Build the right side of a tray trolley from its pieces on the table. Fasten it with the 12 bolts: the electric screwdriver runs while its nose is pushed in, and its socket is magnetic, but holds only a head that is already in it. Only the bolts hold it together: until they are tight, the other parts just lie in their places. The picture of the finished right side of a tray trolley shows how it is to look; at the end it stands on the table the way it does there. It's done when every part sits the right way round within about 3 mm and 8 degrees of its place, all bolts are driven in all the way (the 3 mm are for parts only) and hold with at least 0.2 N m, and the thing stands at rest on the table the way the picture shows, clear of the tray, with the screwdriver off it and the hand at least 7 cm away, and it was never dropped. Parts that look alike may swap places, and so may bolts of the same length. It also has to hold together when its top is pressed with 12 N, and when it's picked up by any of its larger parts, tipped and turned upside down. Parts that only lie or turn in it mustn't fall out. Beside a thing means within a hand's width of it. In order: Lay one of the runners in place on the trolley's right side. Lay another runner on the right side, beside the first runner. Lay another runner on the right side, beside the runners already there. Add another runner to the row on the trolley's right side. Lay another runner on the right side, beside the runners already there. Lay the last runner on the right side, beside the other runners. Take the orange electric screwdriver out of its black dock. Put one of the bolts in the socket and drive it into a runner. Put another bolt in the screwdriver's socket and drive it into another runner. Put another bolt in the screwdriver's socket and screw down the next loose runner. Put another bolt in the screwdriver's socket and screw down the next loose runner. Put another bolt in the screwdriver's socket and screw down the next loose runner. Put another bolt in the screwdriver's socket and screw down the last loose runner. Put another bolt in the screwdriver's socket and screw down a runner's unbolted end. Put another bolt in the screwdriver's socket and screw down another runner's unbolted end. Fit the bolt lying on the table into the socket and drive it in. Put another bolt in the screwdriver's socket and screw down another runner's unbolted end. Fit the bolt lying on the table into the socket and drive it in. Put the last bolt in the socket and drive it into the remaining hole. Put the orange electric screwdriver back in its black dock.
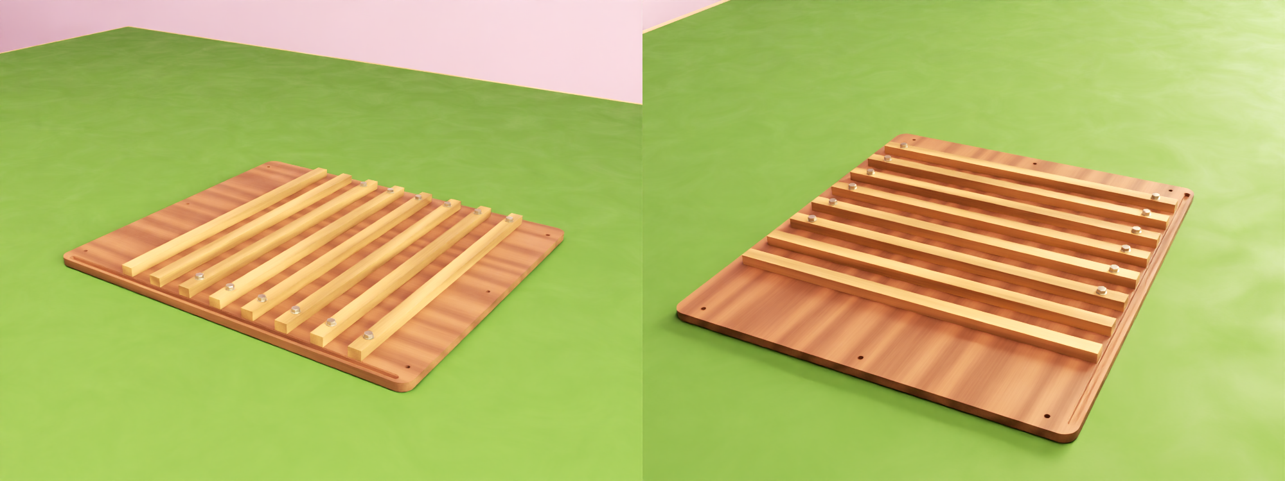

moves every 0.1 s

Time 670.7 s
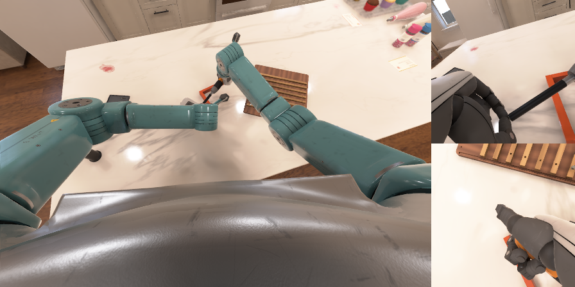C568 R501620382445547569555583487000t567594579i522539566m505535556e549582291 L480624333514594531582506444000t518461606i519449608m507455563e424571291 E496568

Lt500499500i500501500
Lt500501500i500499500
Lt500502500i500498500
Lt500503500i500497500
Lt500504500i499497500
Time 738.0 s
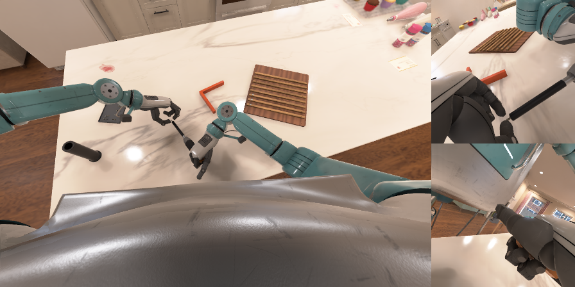C568 R483629276475585453432450446000t567594579i522538564m505534556e562599269 L457623322525594476421505439003t518466607i518440608m506456574e381550273 E496568

R504498495
R507498491
R509497489499501500500
R512492490497503500500 L497500501500498500500
R515486494493505501500 L493501503501496501500
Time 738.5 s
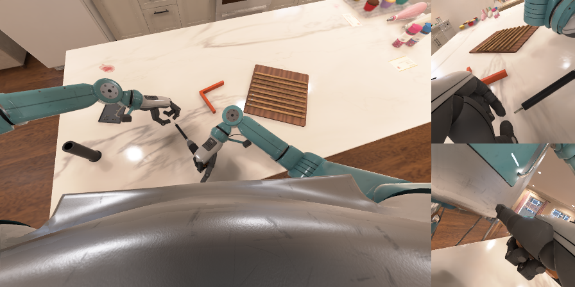C568 R487627271474584452431449449000t567594579i522538564m505534556e567600265 L456623322525594476422505438003t518466607i518440608m506456574e380550273 E496568

R517478502488508501500 L484501507502492502500
R517471509483512501500 L474501512502487503500
R518465518479515501500 L463501516503481505500e489484489
R519462525476516502500 L455501519503477506500
R519461531476516502500 L453500521503476506500
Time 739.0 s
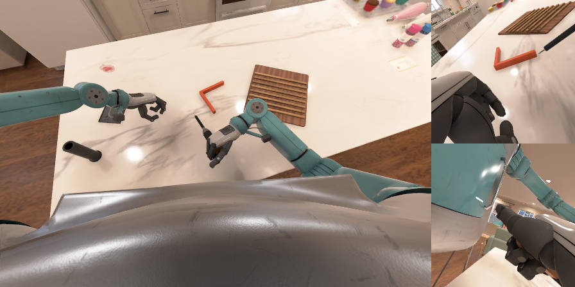C568 R496610277459564435424436485000t567594579i522538564m505534556e577600261 L440624330523596487441504419003t518466607i518440608m506456574e376544268 E496568

R518463534477516501500 L452501522503475507500
R518466538478516501500 L452500522502475507500
R518469540479515501500 L451500522501474507500
R518471541480514501500 L451502523501474508500
R518475542481513501500 L450502523500474508500e500504500
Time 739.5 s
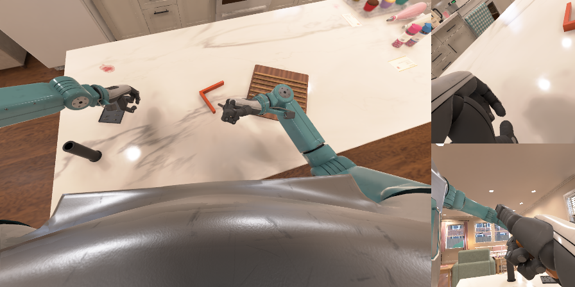C568 R505591298438534429428439533000t567594579i522538564m505534556e582598263 L414625343514599499484502401003t518466607i518440608m506456574e373543263 E496568

R518477543482513501500 L451502523499474508500
R518480544483513501500 L454502522499476507500
R519482544483513501500 L460502519499479506500
R520485545484512501500e508489512 L467501515499482505500
R520487546484512500500 L477500511499487504500
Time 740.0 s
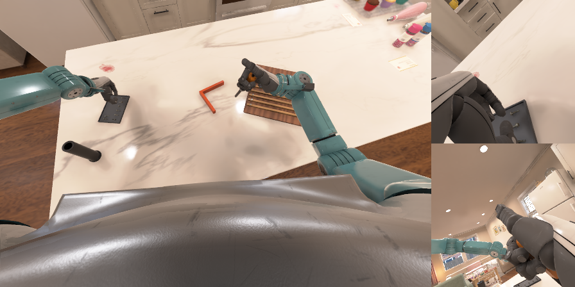C568 R515579322422509438441455567000t567594579i522538564m505534556e585594268 L391625353502600501525500403003t518466607i518440608m506456574e375544267 E496568

R521489546484512500500 L487500507499493503500
R522491547485511500500 L494501503
R522493547486511500500 L499501501500499501500
R521495546486511500500
R521498543486510500500
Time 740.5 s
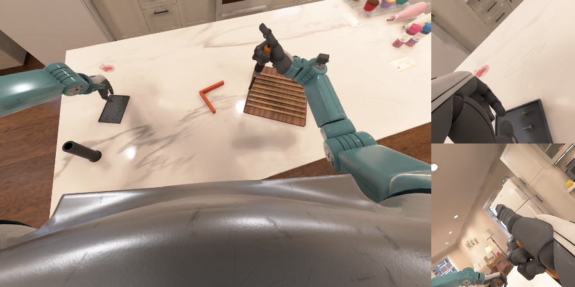C568 R527574348411492455458477588000t567594579i522538564m505534556e587588278 L387626355499600500532500405003t518466607i518440608m506456574e377545269 E496568

R518501535489509500500
R513504526492507500500
R507507517495504499500
R504507509497502499500
R501506503
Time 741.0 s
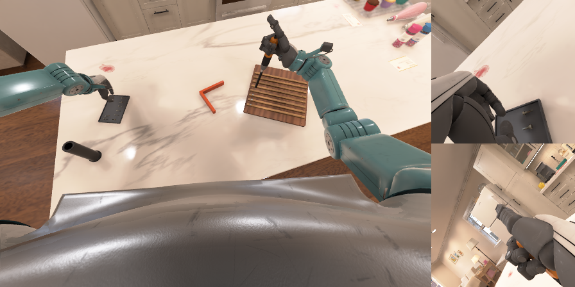C568 R533576361407486466467490594000t567594579i522538564m505534556e585583283 L387626355499600500532500405003t518466607i518440608m506456574e376545269 E496568

R500504501
hold
hold
hold
hold
R500500499500500499500
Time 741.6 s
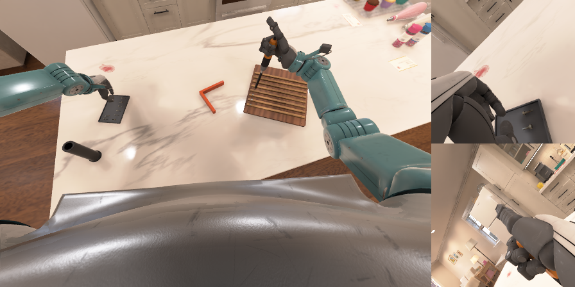C568 R533577361407485466467490594000t567594579i522538564m505534556e585583284 L387626355500600500532500405003t518466607i518440608m506456574e376545269 E496568

hold
hold
R500499500
hold
hold
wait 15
